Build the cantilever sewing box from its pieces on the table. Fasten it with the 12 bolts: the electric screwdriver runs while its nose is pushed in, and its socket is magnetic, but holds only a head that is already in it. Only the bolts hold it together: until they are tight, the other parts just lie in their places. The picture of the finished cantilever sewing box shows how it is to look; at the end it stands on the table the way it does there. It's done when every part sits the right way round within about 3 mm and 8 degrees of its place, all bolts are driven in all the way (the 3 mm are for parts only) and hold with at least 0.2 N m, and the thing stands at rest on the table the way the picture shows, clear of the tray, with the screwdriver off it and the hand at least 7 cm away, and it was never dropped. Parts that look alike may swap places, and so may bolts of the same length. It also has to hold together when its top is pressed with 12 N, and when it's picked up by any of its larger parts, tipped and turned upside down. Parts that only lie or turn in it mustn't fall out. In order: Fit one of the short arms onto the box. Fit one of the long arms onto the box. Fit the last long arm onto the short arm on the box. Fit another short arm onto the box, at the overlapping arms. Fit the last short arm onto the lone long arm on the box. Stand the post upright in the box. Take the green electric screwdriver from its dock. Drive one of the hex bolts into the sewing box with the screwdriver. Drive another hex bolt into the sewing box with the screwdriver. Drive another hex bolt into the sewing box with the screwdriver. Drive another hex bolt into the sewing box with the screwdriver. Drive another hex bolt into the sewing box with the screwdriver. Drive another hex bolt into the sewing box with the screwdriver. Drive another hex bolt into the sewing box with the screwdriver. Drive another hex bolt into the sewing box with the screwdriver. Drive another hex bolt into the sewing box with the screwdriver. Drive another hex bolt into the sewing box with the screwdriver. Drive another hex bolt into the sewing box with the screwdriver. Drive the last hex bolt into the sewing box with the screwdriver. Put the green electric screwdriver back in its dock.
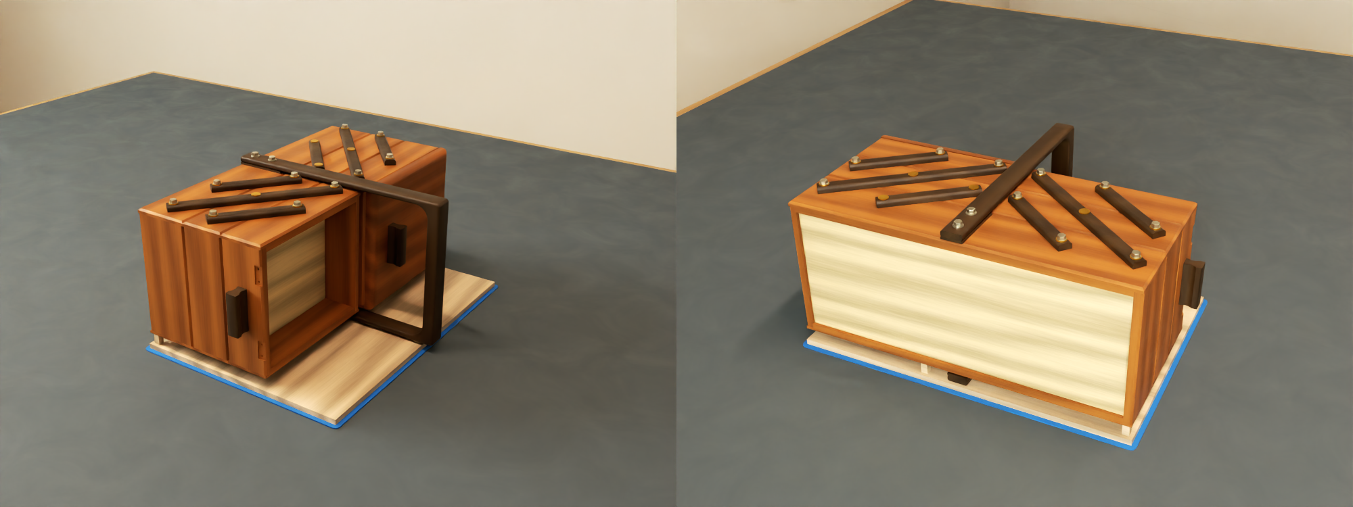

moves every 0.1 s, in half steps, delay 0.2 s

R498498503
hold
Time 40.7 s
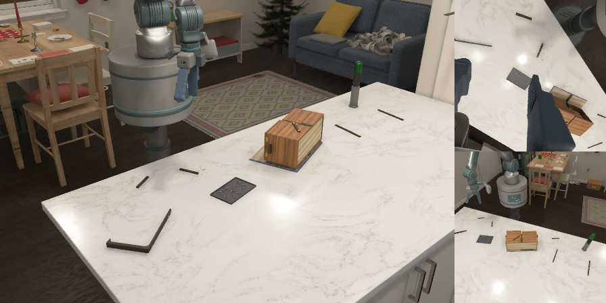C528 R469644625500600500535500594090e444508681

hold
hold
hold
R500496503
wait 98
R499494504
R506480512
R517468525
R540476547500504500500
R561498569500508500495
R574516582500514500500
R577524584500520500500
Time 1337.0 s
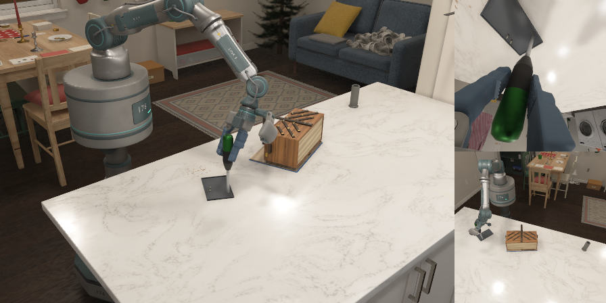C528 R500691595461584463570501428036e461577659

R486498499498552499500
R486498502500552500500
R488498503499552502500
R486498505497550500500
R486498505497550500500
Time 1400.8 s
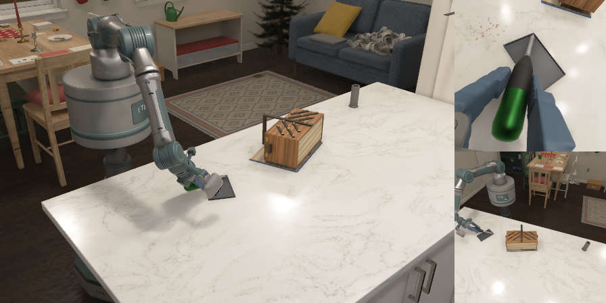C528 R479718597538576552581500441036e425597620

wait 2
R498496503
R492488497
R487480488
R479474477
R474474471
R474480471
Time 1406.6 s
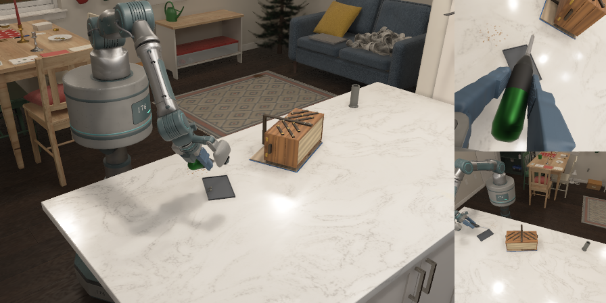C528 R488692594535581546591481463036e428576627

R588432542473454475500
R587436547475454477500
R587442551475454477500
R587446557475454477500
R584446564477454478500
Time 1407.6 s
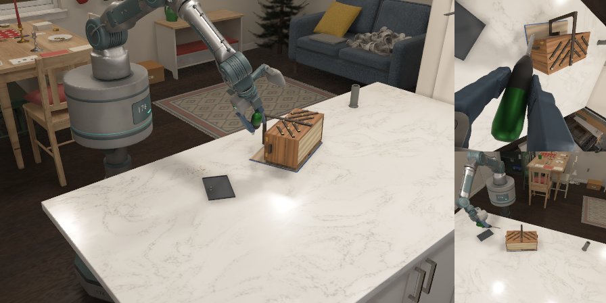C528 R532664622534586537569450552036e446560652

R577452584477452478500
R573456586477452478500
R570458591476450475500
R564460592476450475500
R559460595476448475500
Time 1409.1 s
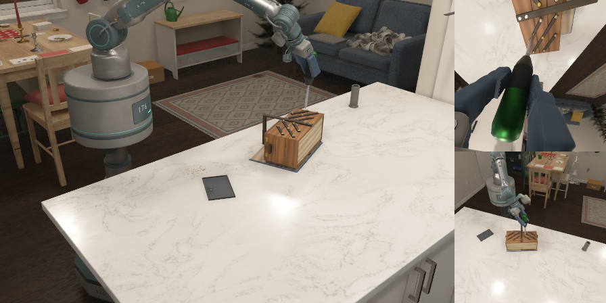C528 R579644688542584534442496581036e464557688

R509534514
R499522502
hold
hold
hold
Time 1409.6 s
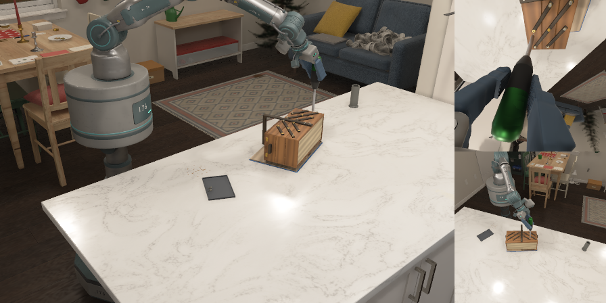C528 R583651693543583535437500578036e468563690

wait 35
R496496499
R496500499
R495504496
R495506496
R495506496
R496504499
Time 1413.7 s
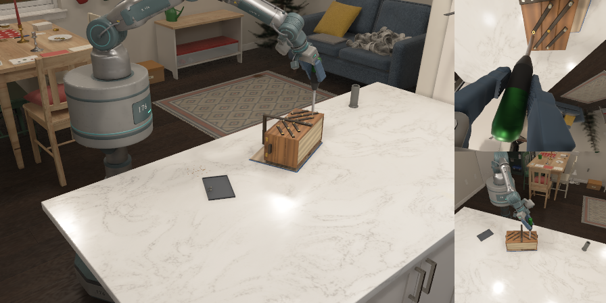C528 R582653693543583535437499578036e468563690

R496504499
R496502499
R496502499
hold
hold
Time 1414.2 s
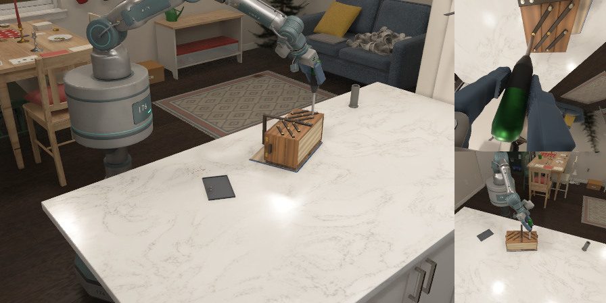C528 R582655693543583535437500578036e468564690

hold
hold
hold
hold
R497496500
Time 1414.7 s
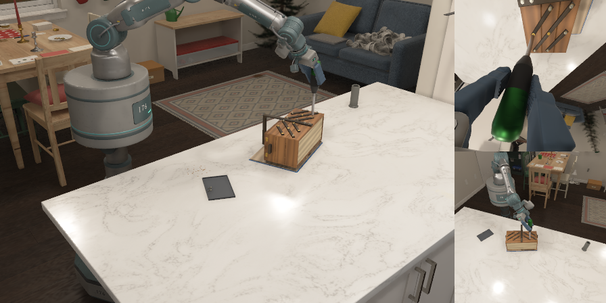C528 R582655693543583535437500578036e468564690

R497502500
R496506499
R496510499
R496508499
R496512499
hold
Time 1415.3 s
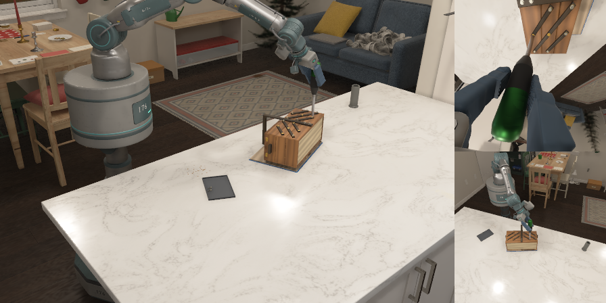C528 R582657693543583535437500578036e469565689

hold
hold
R497508500
hold
R496508499
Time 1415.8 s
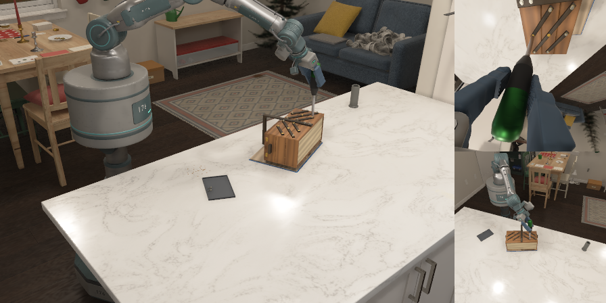C528 R582657692543583535437500578036e469566689

R496508499
hold
hold
R497508500
hold
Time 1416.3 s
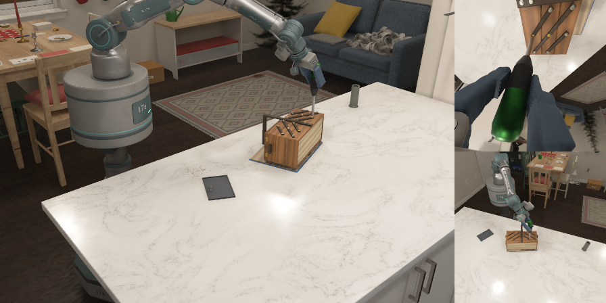C528 R582658692543583535437500578036e469566689

R496508499
hold
R496508499
hold
hold
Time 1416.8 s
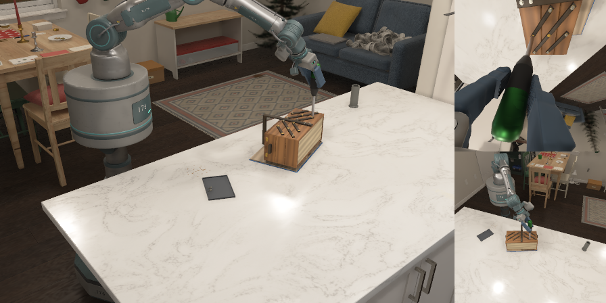C528 R582658692543583535437500578036e469566689

hold
R497508500
hold
hold
R496508499
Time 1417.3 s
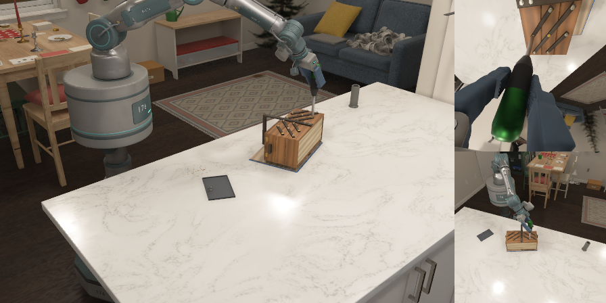C528 R582658692543583535437499578036e469567689

hold
hold
hold
hold
hold
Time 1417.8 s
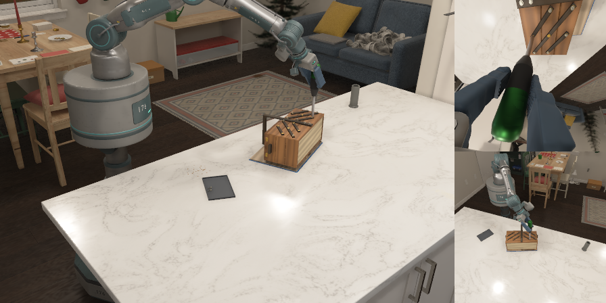C528 R582658692543583535437499578036e469567689

R496508499
hold
hold
hold
R497508500
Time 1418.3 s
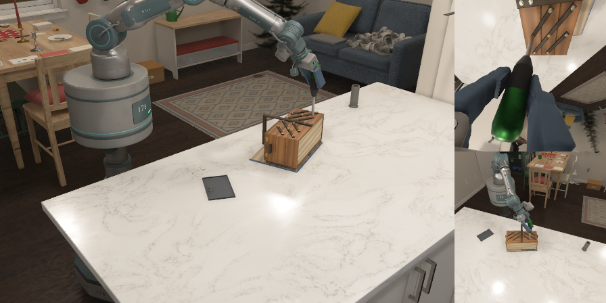C528 R582658692543583535437499578036e469567689

hold
hold
hold
R496508499
hold
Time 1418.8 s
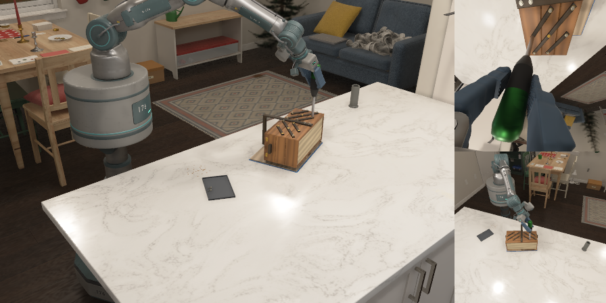C528 R582659692543583535437499578036e469567689

hold
hold
hold
R496508499
hold
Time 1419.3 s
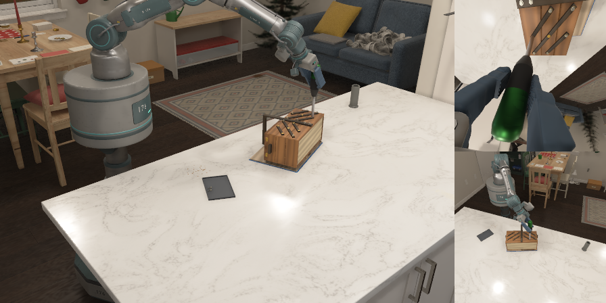C528 R582659692543583535437499577036e469567689

hold
hold
hold
hold
hold
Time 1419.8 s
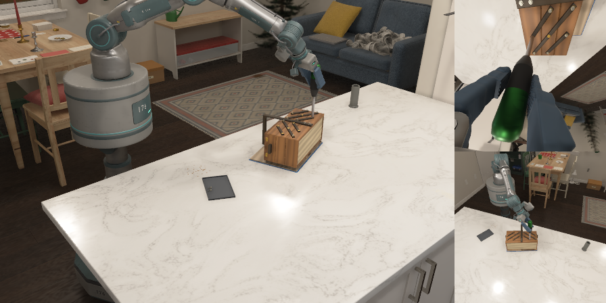C528 R582659692543583535437500578036e469567689

hold
R496508499499500502500
R496506499495500504500
R496506499492500507500
R494508498490500510500
R491508496492500511500
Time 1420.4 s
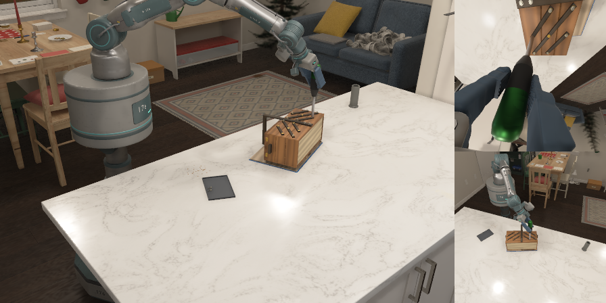C528 R583659693542584534437500578036e470567690

R489508492491500513500
R487508491491500513500
hold
R489508495494502505500
R489508495496502502500
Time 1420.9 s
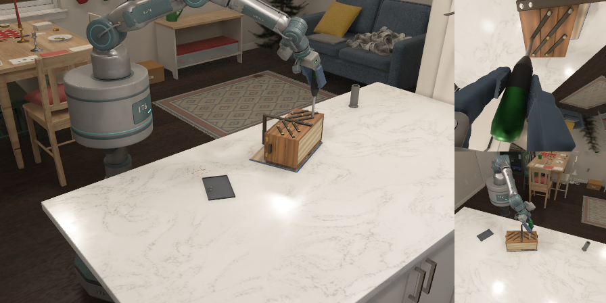C528 R583659693538587531437500577036e471569691

R489506495499500502500
R492508494498500503500
hold
R492508497
hold
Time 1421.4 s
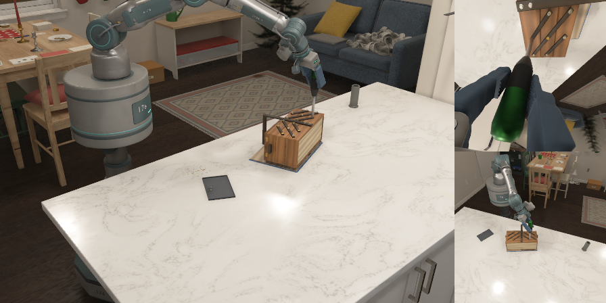C528 R583659693539587532437500578036e470569691

hold
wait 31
R492502494
R494496495
R494490495
R491486496
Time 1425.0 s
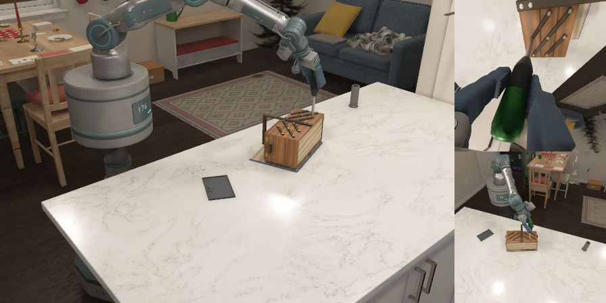C528 R583658693539587532437500578036e470568691

R486470492
R476450485
R452446467
R429464451500502500500
R411482435500504500500
